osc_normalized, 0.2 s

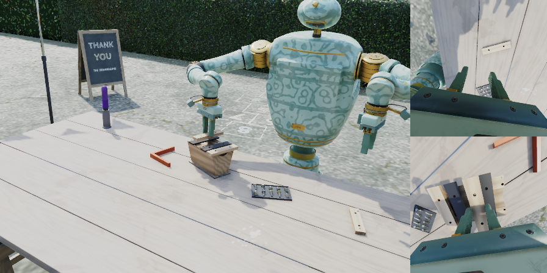R 447 -288 161, 0 0 -100, -38 -93 0, 30. L 419 308 237, 0 0 -100, 99 -17 0, 48. Base. Camera 1633 385 692, -80 -46 -38, -52 86 4

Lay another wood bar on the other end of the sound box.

[-0.039, -0.133, 0.046, 0.000, 0.000, 0.000, 0.64, 0.000, 0.000, 0.000, 0.000, 0.000, 0.000, 0.13, 0.000, 0.000, 0.000]
